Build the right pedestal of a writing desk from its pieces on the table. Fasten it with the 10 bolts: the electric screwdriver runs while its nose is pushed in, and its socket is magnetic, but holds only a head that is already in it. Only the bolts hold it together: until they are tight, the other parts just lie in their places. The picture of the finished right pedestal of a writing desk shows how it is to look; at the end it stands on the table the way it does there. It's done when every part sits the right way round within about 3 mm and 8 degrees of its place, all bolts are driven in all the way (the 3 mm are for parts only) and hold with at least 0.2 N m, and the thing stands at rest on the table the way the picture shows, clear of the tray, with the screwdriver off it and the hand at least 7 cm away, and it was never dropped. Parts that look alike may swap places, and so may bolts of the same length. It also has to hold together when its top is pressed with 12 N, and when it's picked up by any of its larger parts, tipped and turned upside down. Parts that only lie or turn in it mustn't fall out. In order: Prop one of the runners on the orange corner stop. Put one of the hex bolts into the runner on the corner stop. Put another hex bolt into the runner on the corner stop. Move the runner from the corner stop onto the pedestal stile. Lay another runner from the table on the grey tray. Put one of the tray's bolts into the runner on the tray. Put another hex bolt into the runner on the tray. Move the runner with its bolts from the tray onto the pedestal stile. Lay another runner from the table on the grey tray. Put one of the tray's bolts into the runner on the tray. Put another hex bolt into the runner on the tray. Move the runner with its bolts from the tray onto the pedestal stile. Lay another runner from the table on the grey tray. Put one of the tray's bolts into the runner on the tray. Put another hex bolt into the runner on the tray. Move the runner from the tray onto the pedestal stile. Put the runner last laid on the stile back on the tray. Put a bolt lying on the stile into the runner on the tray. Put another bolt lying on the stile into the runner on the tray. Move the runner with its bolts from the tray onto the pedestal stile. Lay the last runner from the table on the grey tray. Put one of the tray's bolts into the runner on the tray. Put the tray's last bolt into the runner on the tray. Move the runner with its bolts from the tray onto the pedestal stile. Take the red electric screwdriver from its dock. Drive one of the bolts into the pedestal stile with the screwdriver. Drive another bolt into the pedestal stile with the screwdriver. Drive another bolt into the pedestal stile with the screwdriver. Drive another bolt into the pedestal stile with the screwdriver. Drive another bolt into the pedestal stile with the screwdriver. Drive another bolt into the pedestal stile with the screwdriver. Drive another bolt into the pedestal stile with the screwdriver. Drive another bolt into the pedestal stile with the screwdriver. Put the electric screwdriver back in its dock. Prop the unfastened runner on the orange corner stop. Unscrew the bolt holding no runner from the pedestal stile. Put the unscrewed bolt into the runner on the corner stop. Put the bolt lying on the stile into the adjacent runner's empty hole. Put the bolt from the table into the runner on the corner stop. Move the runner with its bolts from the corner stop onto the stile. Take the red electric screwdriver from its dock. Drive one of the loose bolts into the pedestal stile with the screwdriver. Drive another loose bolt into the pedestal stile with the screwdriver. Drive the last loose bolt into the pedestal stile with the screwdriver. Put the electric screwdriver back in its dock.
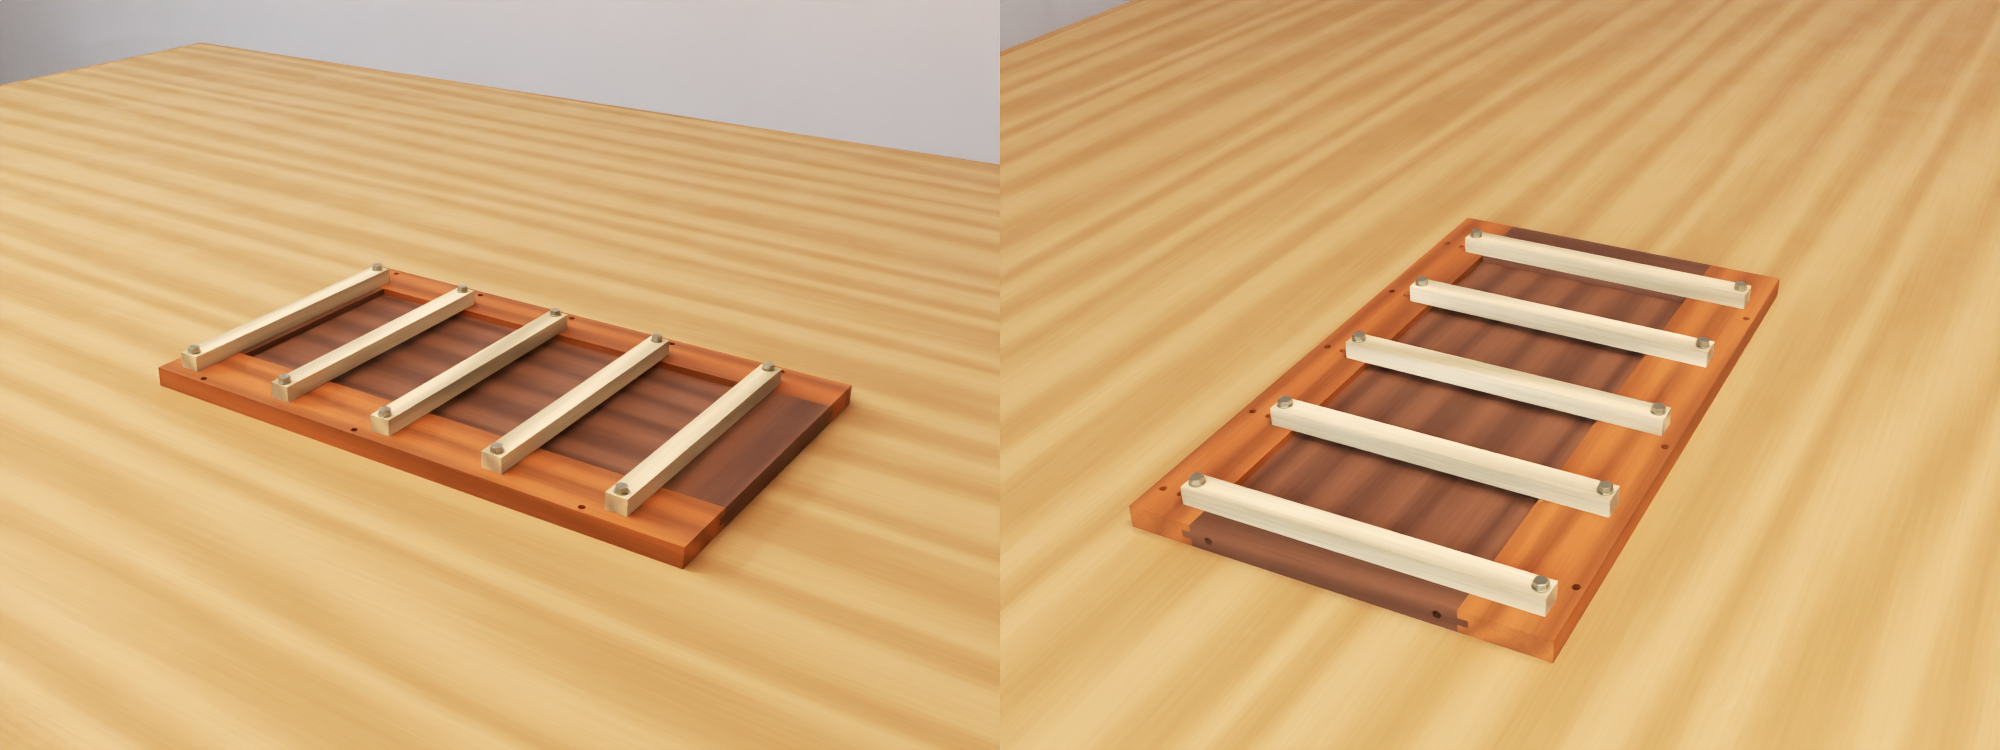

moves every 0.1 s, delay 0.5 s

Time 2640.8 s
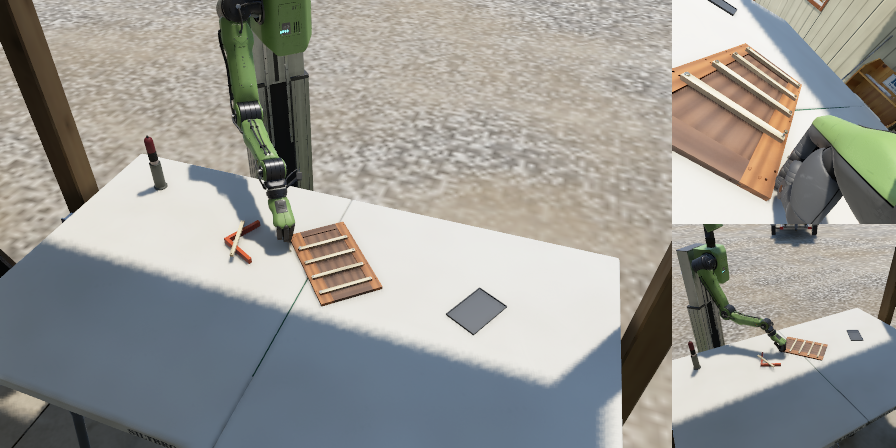C540 R465792581498600497527497404000t521544580i517548624m506544574r490540566e430734672

R508501504500499499500
R507500504500499499500
R504498502
R500494499i500501500
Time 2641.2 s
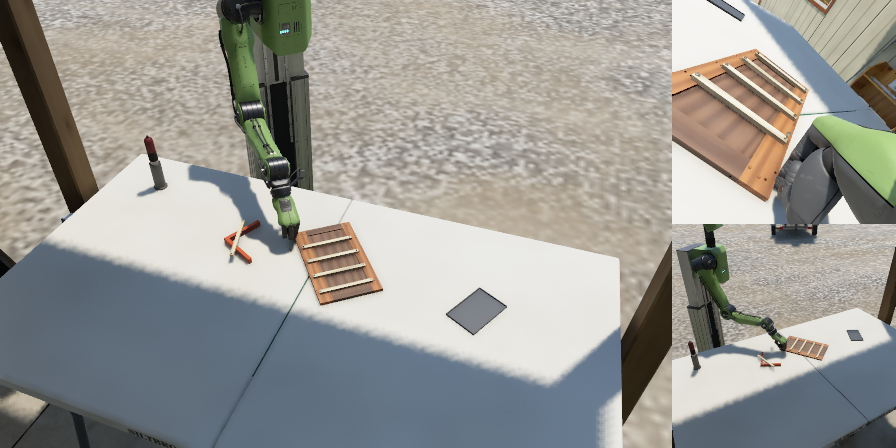C540 R469792583499600497530498405000t521544580i517548624m506544574r490540566e432734673

R497487498
R497480498500501500500
R498478500
R499481500i500502501
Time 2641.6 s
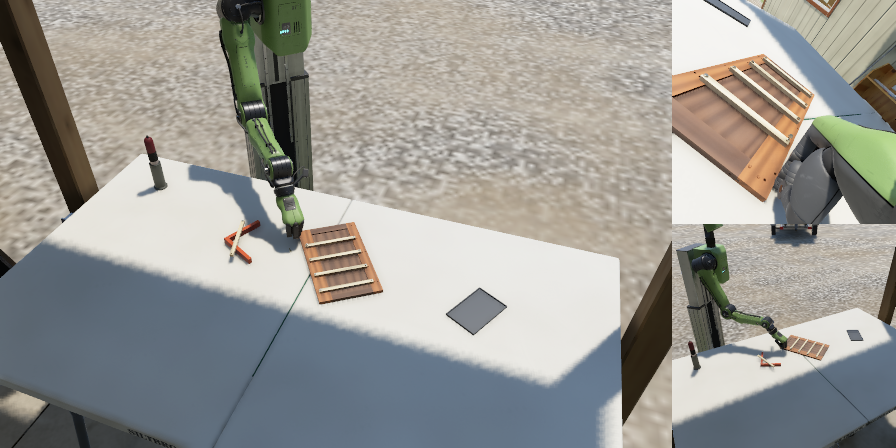C540 R472792584500600497531498405000t521544580i517547624m506544574r490540566e433735674

R500488500
hold
R500499500
R500500500500500500500
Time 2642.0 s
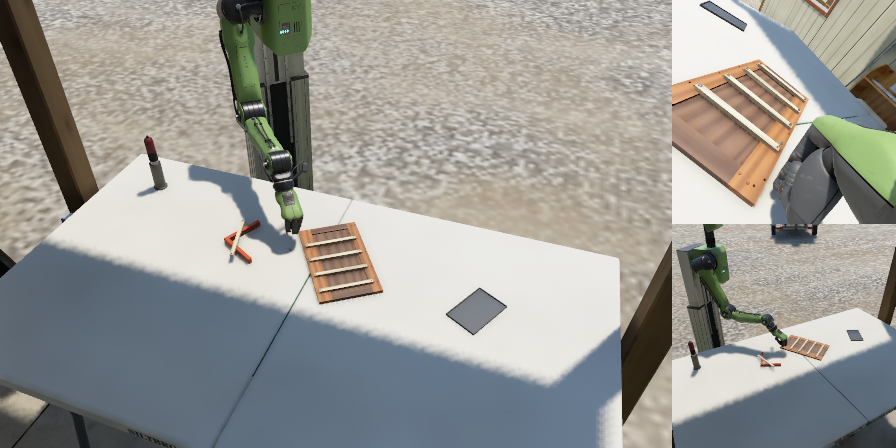C540 R471785583500600497530497405000t521544580i518545624m506544574r490540566e432735674

hold
hold
hold
hold
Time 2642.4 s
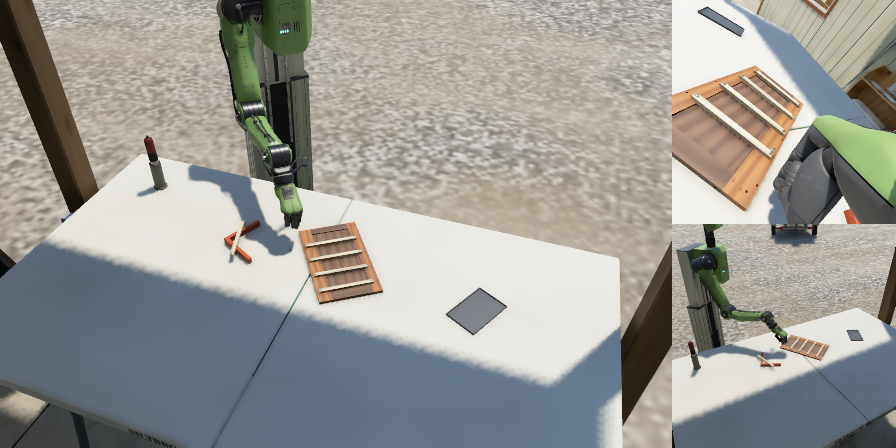C540 R471781583500600497530497405000t521544580i518547624m506544574r490540566e432735674

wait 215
R500500499
R499500494500501500500
R498500487500502500500
R498499480501504499500
R497501475501505499500
R497506477501505499500
R498511483501504499500
R499513491500502499500
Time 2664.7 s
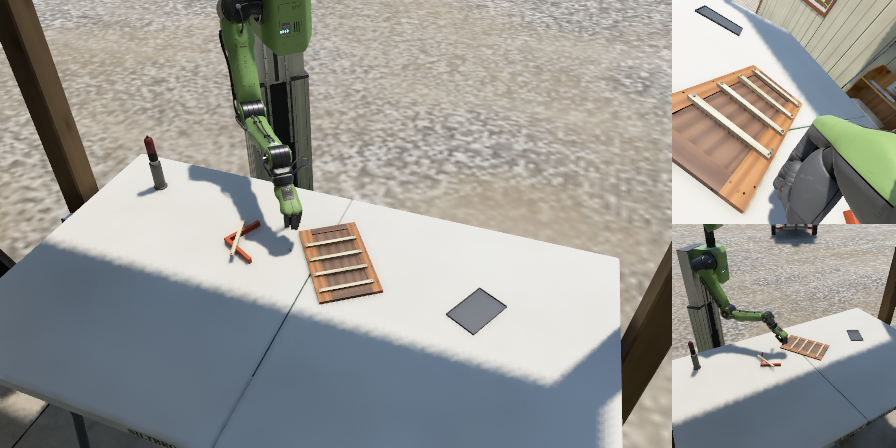C540 R470782582500600497529498404000t521544580i518547624m506544574r490540566e432734673

R499512496499501499500
R499507499
hold
hold
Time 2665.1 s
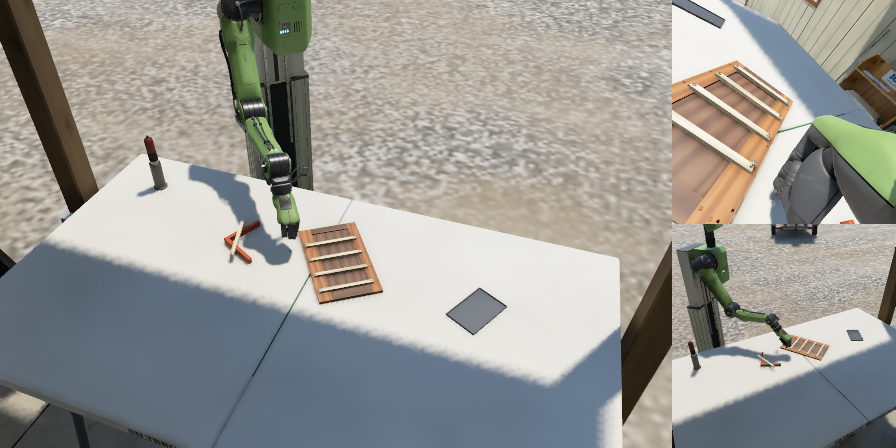C540 R469784571501600500522499402000t521544580i518547624m506544574r490540566e434727663

hold
hold
hold
hold
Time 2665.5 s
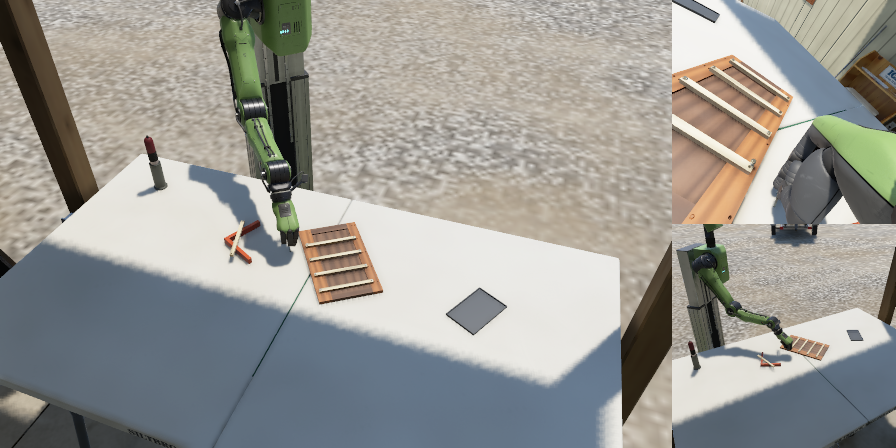C540 R469787570502600499521498402000t521544580i518547624m506544574r490540566e435726661

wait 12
R501504500
R501509500
R501510500
R500509500
R500506500
R500502500
hold
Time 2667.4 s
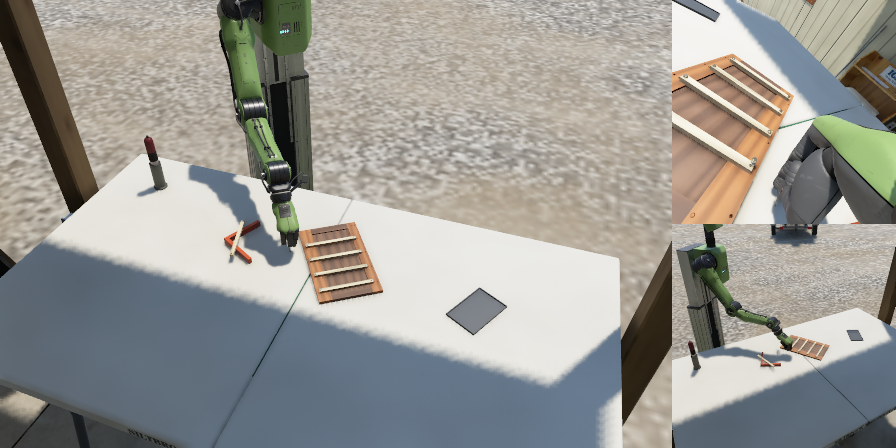C540 R469789570502600499521498402000t521544580i518547624m506544574r490540566e435726661

hold
hold
hold
R500501500
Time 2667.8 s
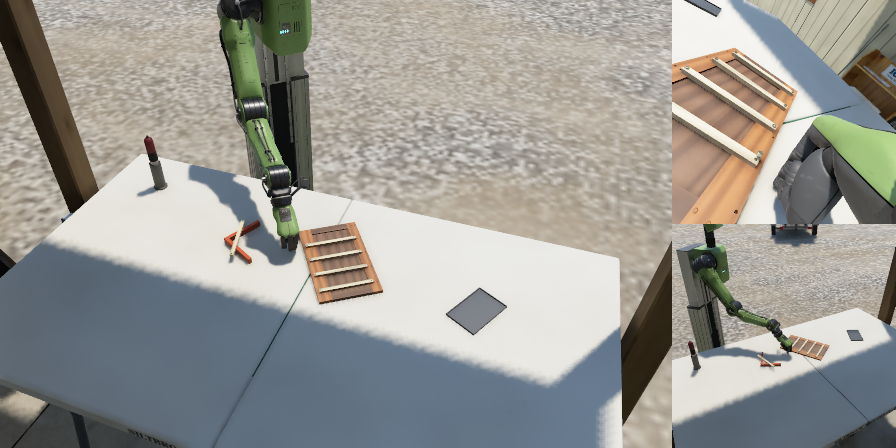C540 R469792570502600499521498402000t521544580i518547624m506544574r490540566e435726661

hold
R500501500
R500501500
R500501500
R500501500
hold
R500501500i499501500
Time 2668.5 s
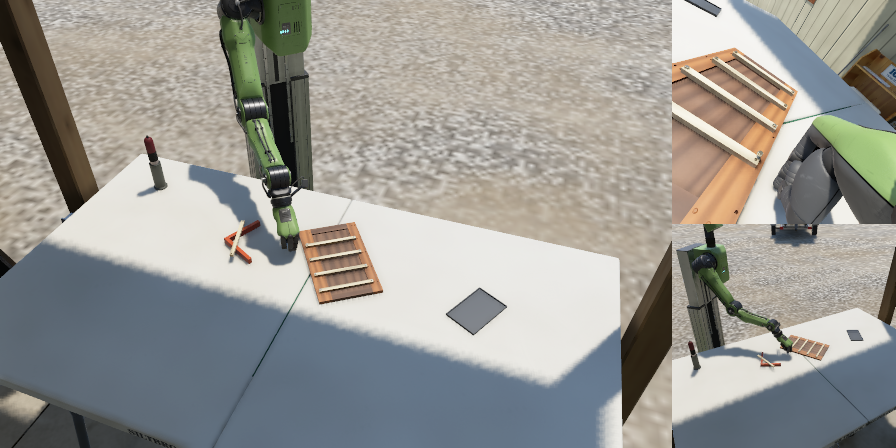C540 R469792570502600499521498402000t521544580i518547624m506544574r490540566e435725660

hold
R500500500
hold
hold
Ri500502501
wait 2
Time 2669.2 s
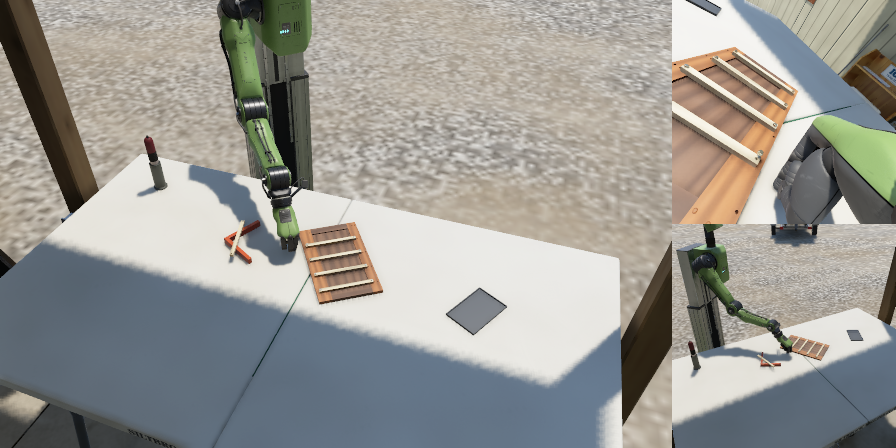C540 R469793570502600499521498402000t521544580i518546624m506544574r490540566e435725660

hold
hold
Ri499502500
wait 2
Ri500502501
Ri500502501
hold
R500500500
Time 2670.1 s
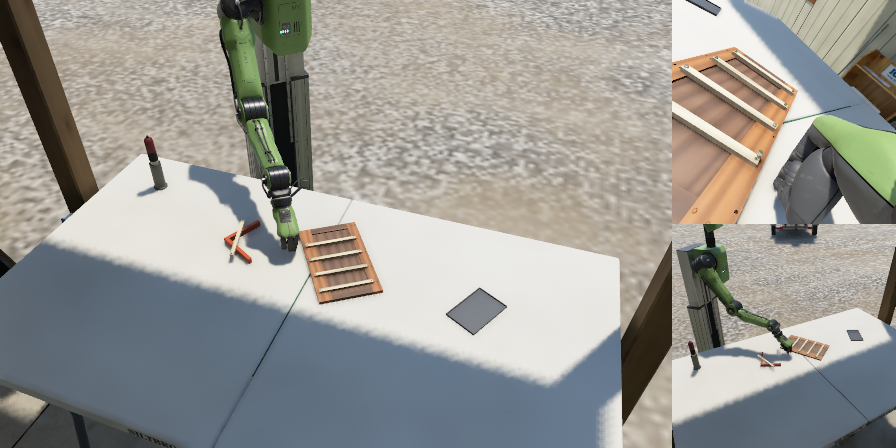C540 R469793570502600499521498402000t521544580i517546624m506544574r490540566e435725660

hold
Ri499501500
hold
R499500500
R498499500i500499500
R497498499i500501500
R496499498
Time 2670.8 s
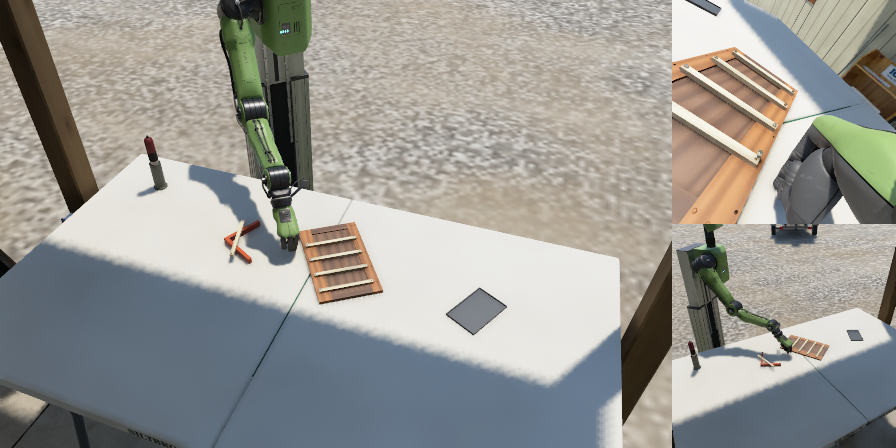C540 R469793570502600499521498402000t521544580i518547624m506544574r490540566e435725660

R496500497500501500500
R495500497i500502501
R495499498500501501500i500502501
R494500499
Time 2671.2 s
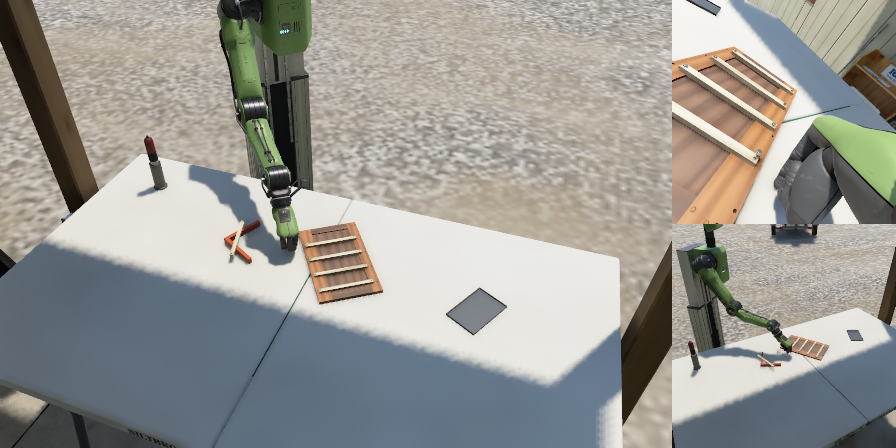C540 R468792570502600499521498402000t521544580i517548625m506544574r490540566e435725660

R495500499
R495500500499501500500
R495500500
R494500501500501500500
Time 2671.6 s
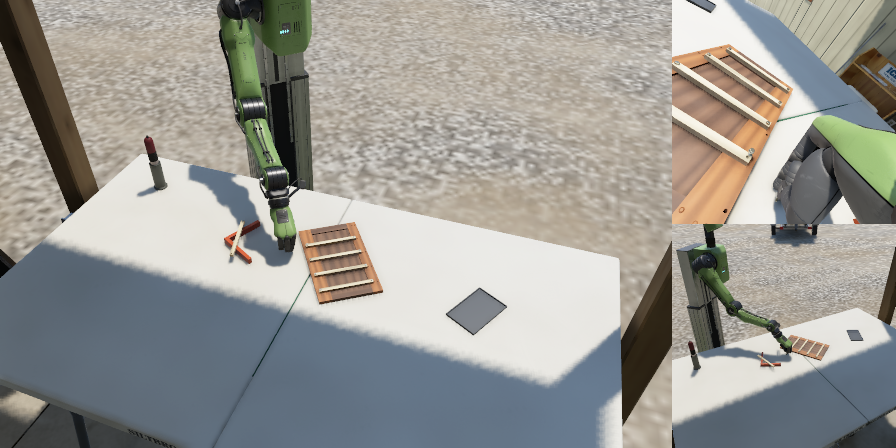C540 R466792569501600499519498402000t521544580i518547624m506544574r490540566e434725659

R495499501
R495500502500501500500
R495500502
R495500503
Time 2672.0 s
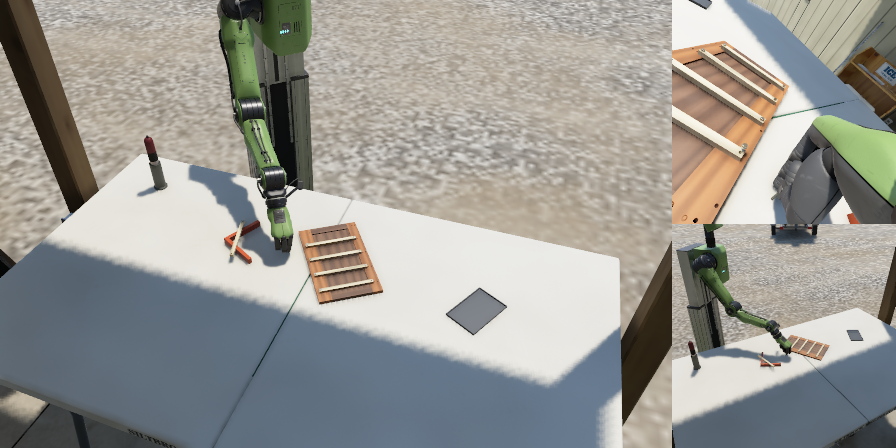C540 R464792569501600498518498402000t521544580i518548625m506544574r490540566e433726660

R495499503500500500500
R495500504500501500500
R496501505
R497500505
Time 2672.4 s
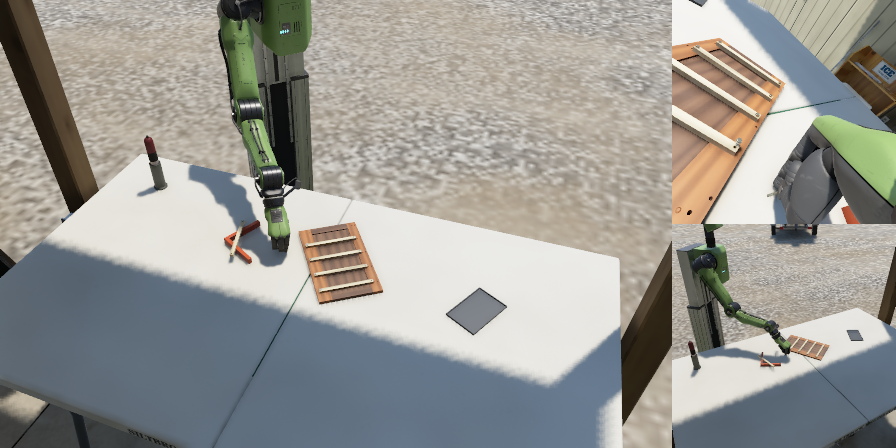C540 R462792569501600498517498401000t521544580i518548625m506544574r490540566e431727661

R497500505
R497501505
R498495503500500500500
R499487501
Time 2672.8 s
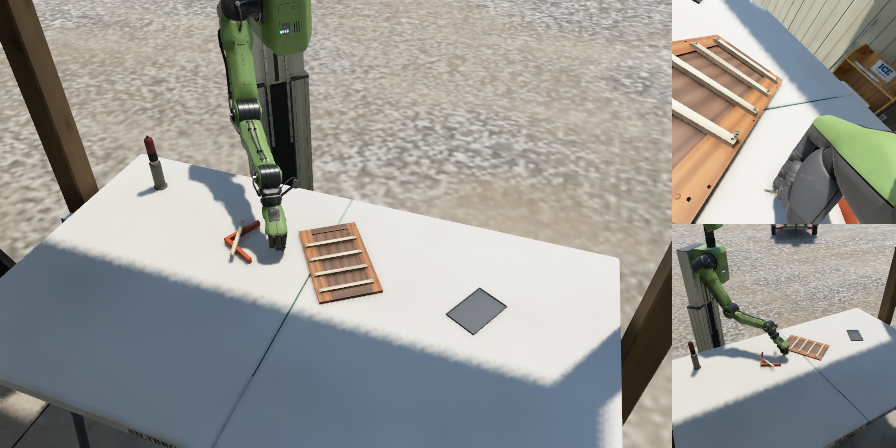C540 R460792571501600498516498401000t521544580i518548625m506544574r490540566e429729663

R500479500
R501473501500501500500
R500473501
R500478500
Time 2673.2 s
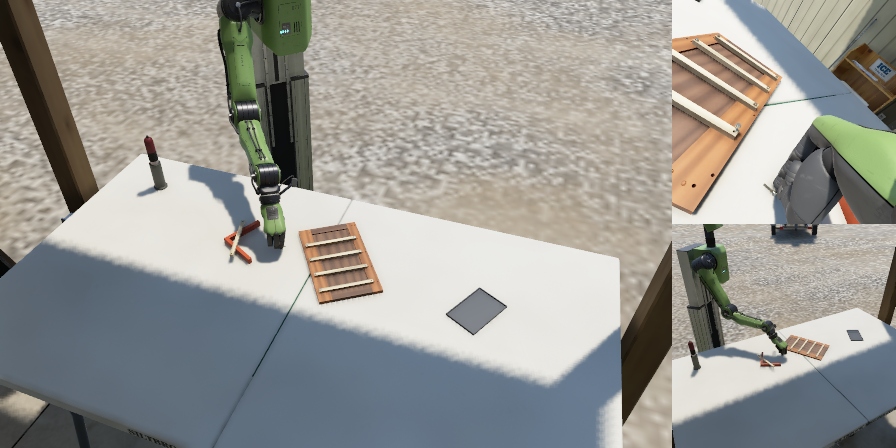C540 R459792573500600497515497401000t521544580i518548625m506544574r490540566e428730666

R500486500
hold
hold
hold
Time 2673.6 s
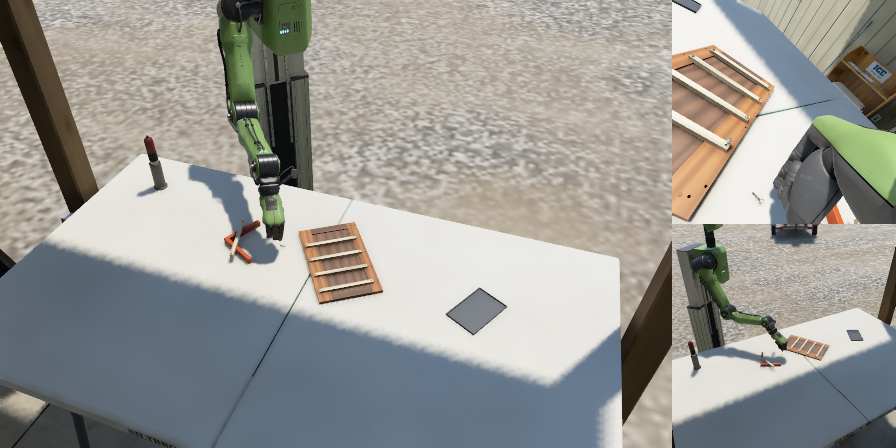C540 R458781573500600497514497401000t521544580i518548625m506544574r490540566e427731667

R500500499500500500500
hold
hold
hold
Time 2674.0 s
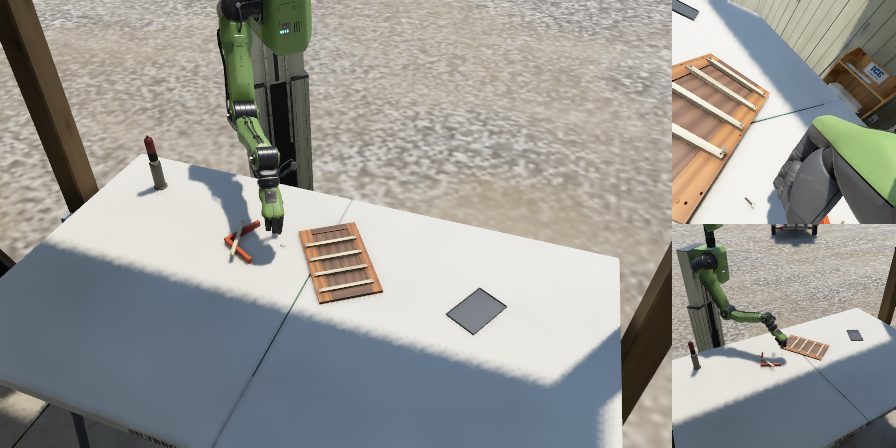C540 R458778573500600497514497401000t521544580i518548625m506544574r490540566e426731667

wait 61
Ri499501500
Rt500500511i498512503
Rt498488533i497532504
Rt495462543i498547501
Rt495450530i500544496
Rt497457511
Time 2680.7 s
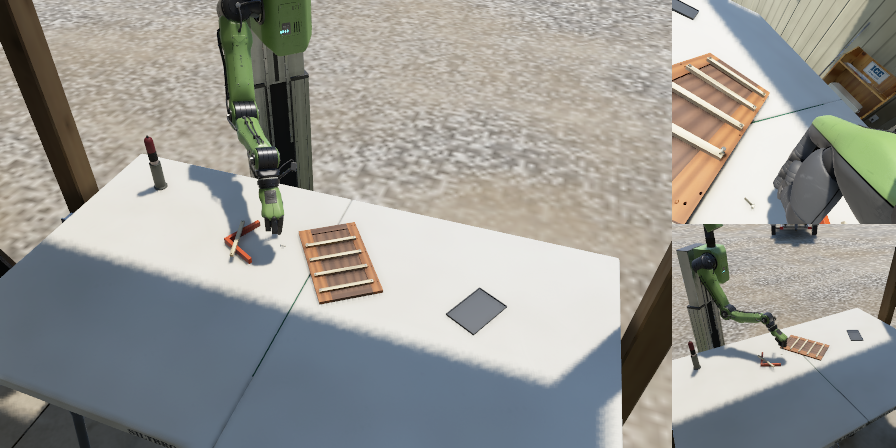C540 R458778573500600497514497401000t521544580i517548625m506544574r490540566e426731666

Rt499476499
hold
hold
hold
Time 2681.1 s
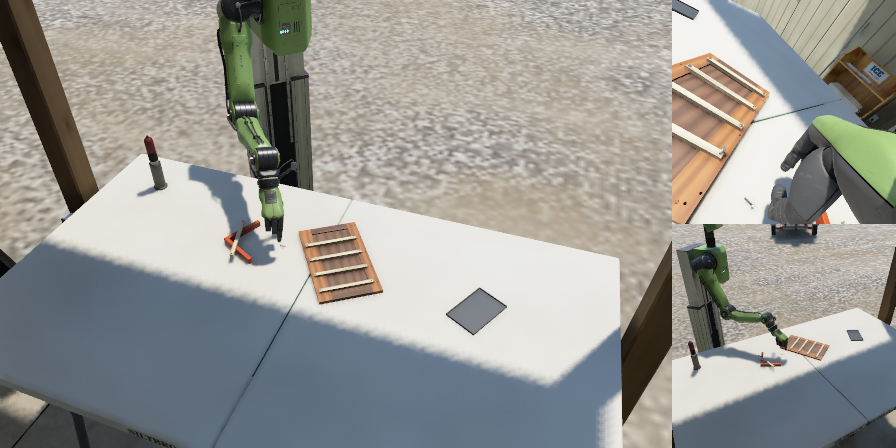C540 R458778573500600497514497401041t516512624i515592627m506544574r490540566e426731666

hold
hold
hold
hold
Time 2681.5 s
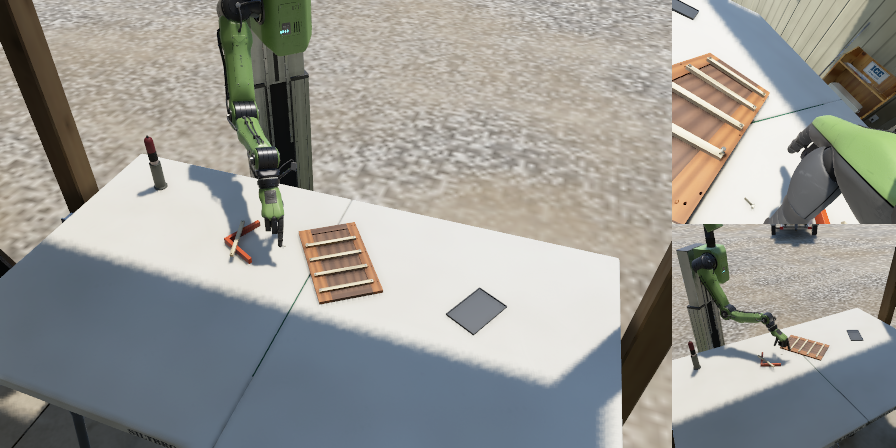C540 R458778573500600497514497401072t515488623i515605624m506544574r490540566e426731666

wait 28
Rt500503501i500499500
R496499499501502500500t500513501i500491501
R489498498501505500500t500515501i500488502
R478497496501508499500i500485495
R469497495501512499500t500508495i500487490
R462497495502515499500t500510488i500487483
R459498494501517499500t500511483i501489487
R457498494501517499500t500509487i501489493
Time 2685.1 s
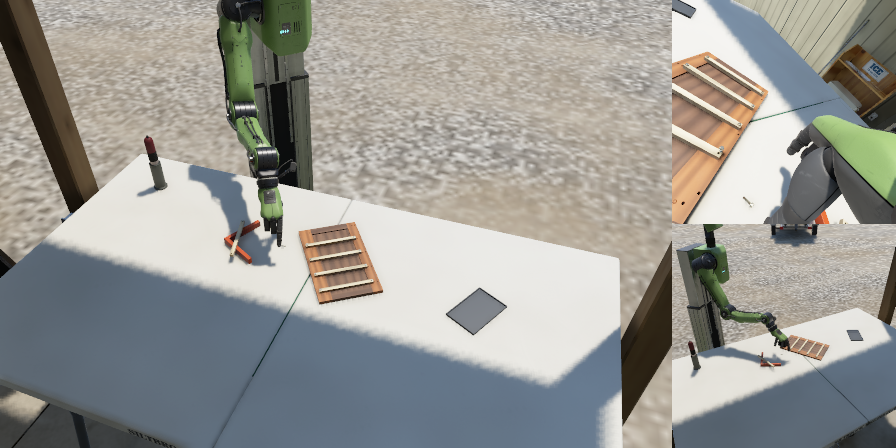C540 R456777573500600498511498401056t515499625i515597625m506544574r490540566e425731666

R456497494500517499500t501511493i501490499
R456496494500518499500t501510497i501488500
R457495494499518498500t501511499i501489500
R458494494498518498500i501494500
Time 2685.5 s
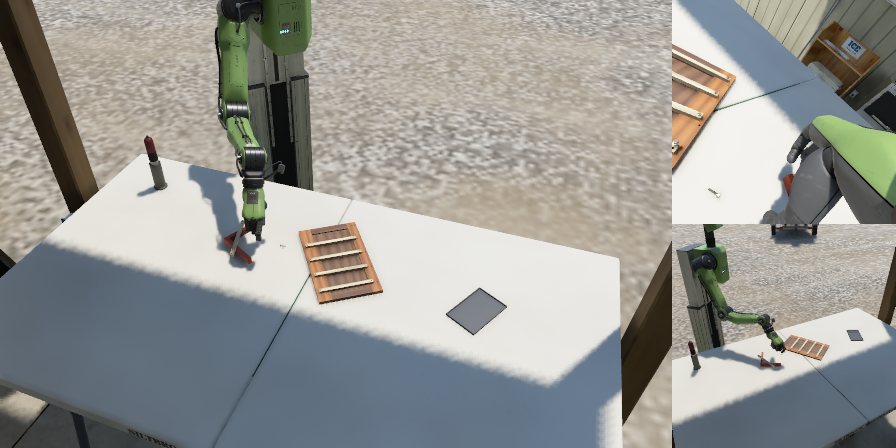C540 R441776570502600500489500401033t516513614i516578609m506544574r490540566e417730664

R457495495498517499500t501505500i501496500
R459495495498516499500t500504500i500499500
R463495495497515499500t500498499i501495498m500500499r500500499
R471496497497512499500t501504497i502490495m500500497r500500497
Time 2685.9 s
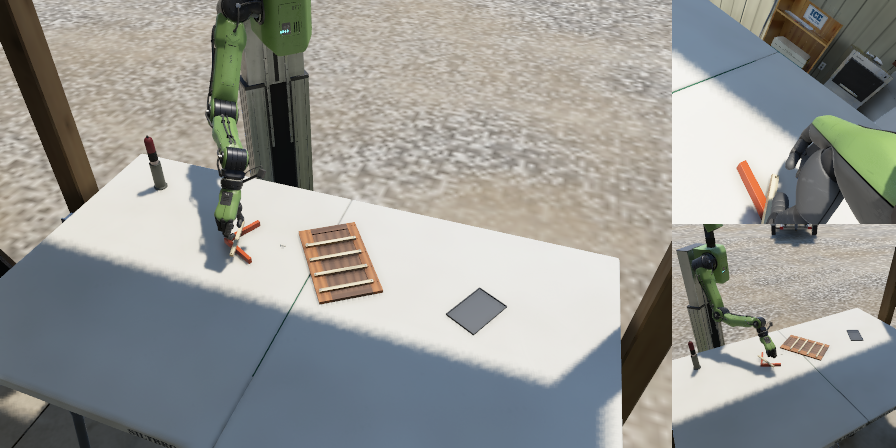C540 R422775567504600499463500407014t517525606i518564608m506544574r490540566e408727663

R479497498498508499500t501510494i502486492
R488498499499505500500t501511495i501491494m500500497r500500497
R495498500t499499503i498509505m500500502r500500503
Ri498511506m500500502
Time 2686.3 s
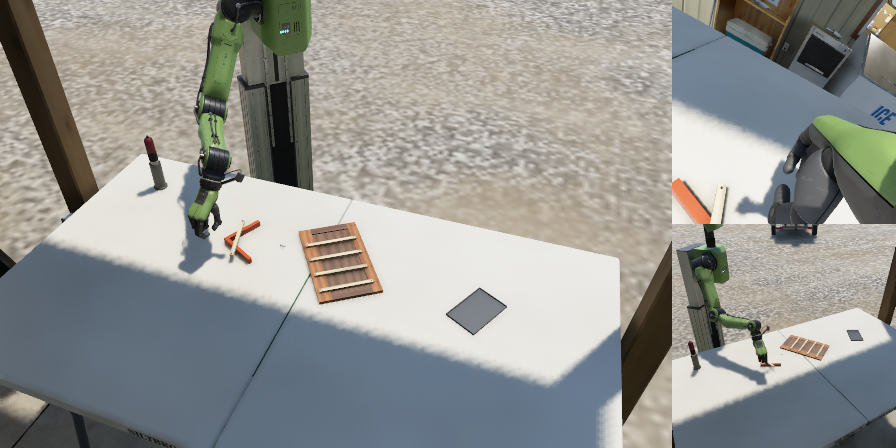C540 R405773565506600494442499419007t517531606i518560608m506544574r490540566e400724661

Rm500500502
Rt500498501m500500502
R500500500
R502500499 B501500506
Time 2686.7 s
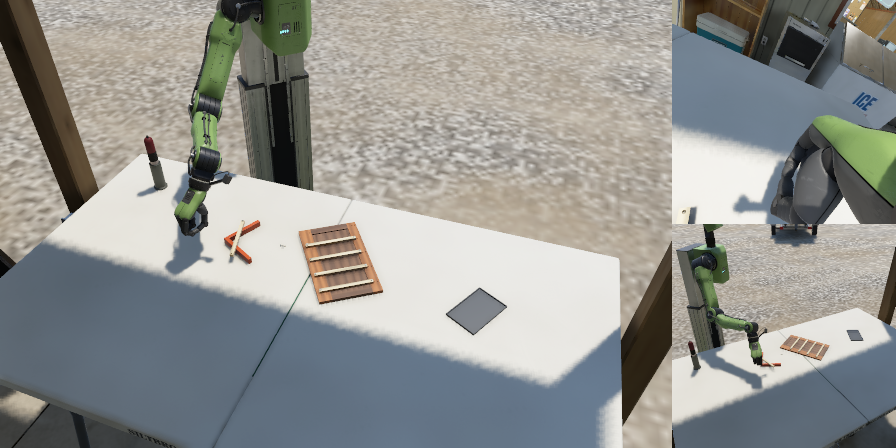C540 R399772564506599492435498424000t518538603i520552603m506544571r490540563e397723661

R509500498500498499500 B503500517
R520499495501496499500 B505500530
R528498493501494498500 B506500542
R531498493500493498500 B508500553
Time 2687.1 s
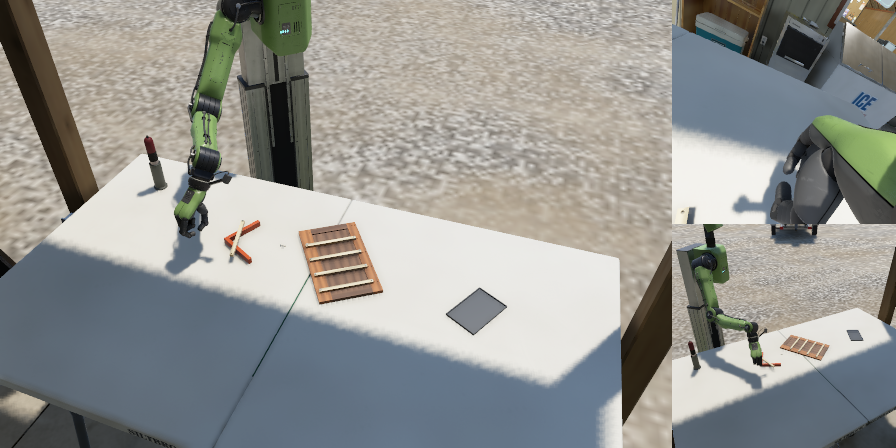C540 R399772564506599492435497424004t517533606i518561608m506544574r490540566e397723661

R530499496500493498500 B510501562
R526499498501494498500 B511501569
R522499499501496498500 B511501573
R516500501501497499500 B512501574
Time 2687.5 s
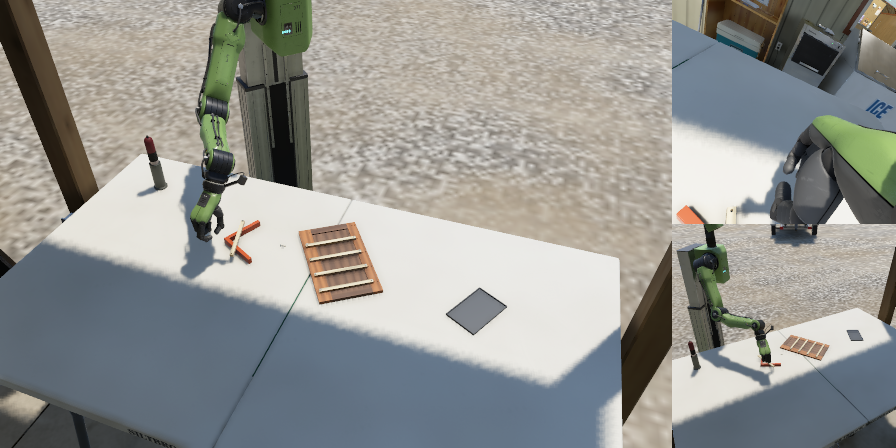C540 R422771557509599494446499416004t517533606i518561608m506544574r490540566e409723653

R510499502500498499500 B512501575
B511501572
R499500501 B510501568
R493500499500501501500 B510501561
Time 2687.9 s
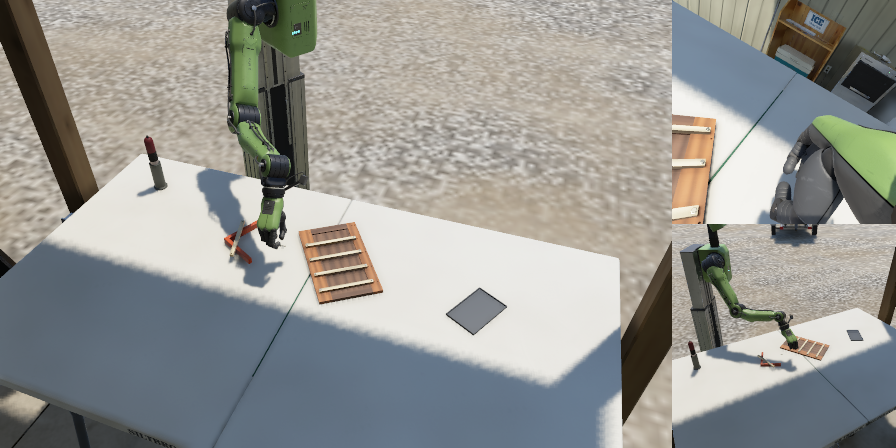C540 R475771552513599498472502404004t517533606i518561608m506544574r490540566e438722642

R487500496499503501500 B509501552
R481500493499504501500 B507500541
R476501491499505501500 B504500530
R473501490498506501500 B502500518
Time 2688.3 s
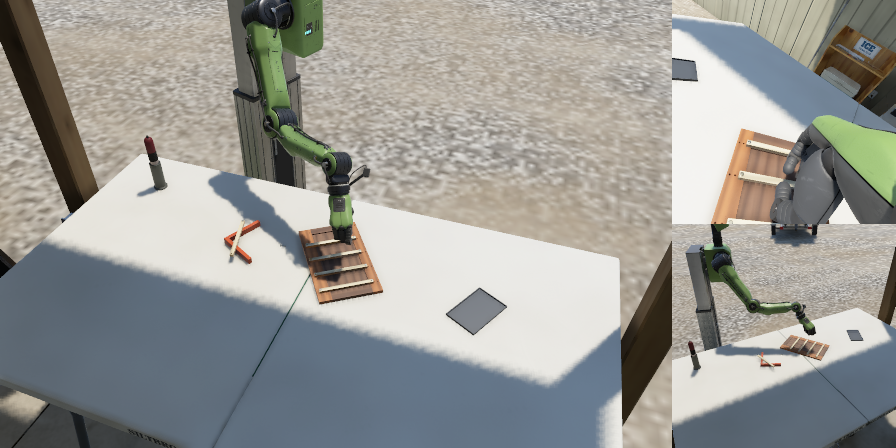C540 R521771558514599501496502400004t517533606i518561608m506544574r490540566e465722637

R471500489498507501500
R473501489498506501500
R480501491499505501500
R489501495500503501500
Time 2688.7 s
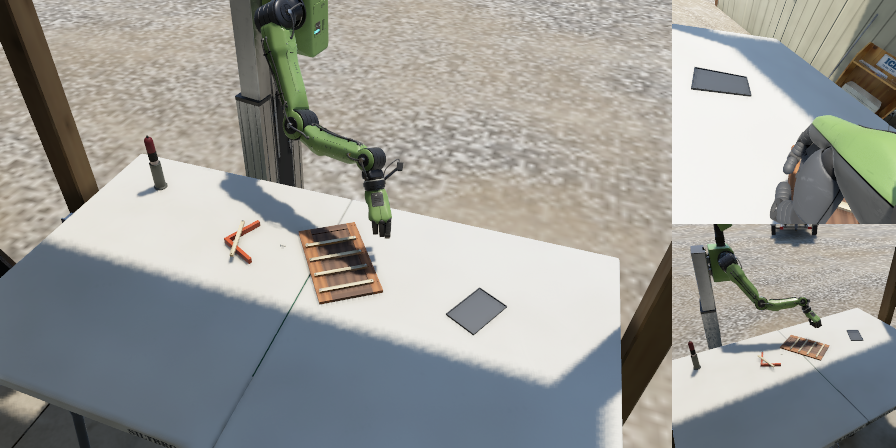C540 R539771562512599501503501400004t517533606i518561608m506544574r490540566e475723636

R495500498
hold
R499499500
R500499500500500500500
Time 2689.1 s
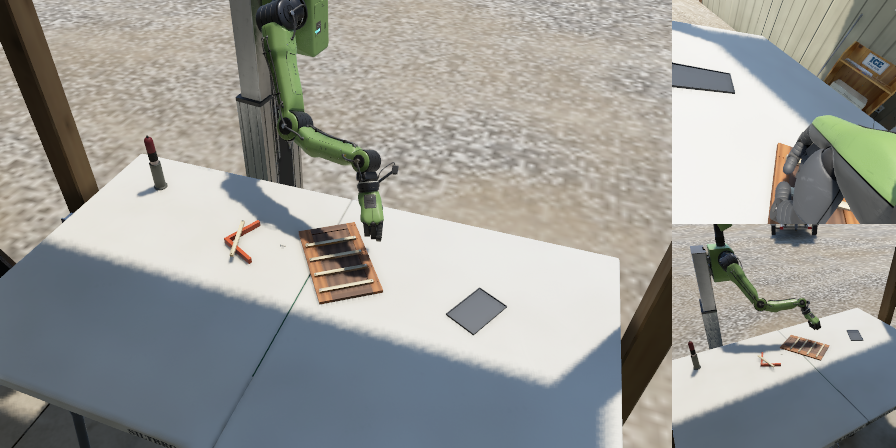C540 R531772558510599497495498400004t517533606i518561608m506544574r490540566e470723634

hold
hold
hold
hold
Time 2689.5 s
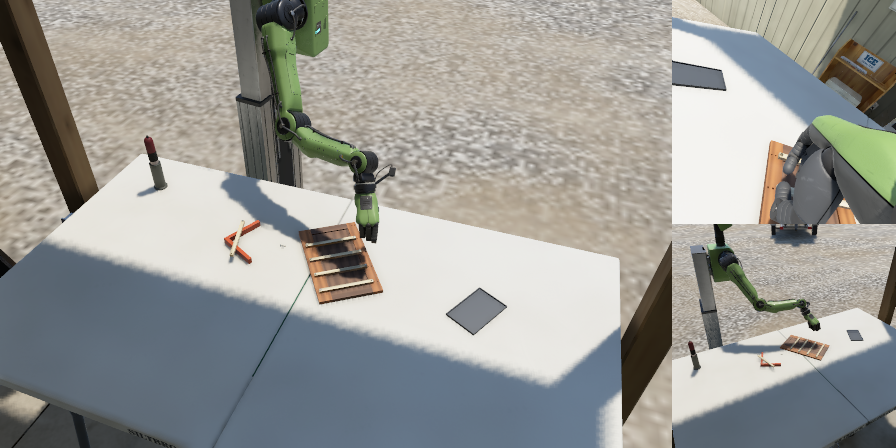C540 R529772558509600497494498400004t517533606i518561608m506544574r490540566e470723634

R499500500500501500500
R494500501501503500500
R489500503502507501500
R483500505503511501500
R478499506504514502500
R476499507504516502500
R476499507504518502500
